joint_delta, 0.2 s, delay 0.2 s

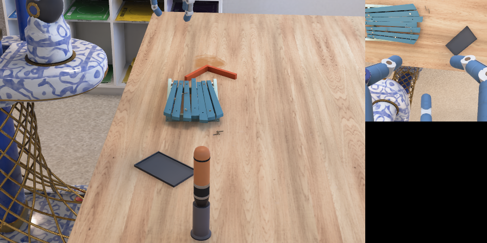R joints 24 18 -1 78 0 84 88, 481 -195 379, 0 0 -100, -40 -92 0, 80, tips 0 -48 146, 41 24 147, -41 24 146. Torso joints 521. Base. Camera 615 -1759 903, -7 87 -48, 100 8 0

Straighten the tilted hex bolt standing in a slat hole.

R499496522534492470390511t500496500i503501500m497501500 B500500500
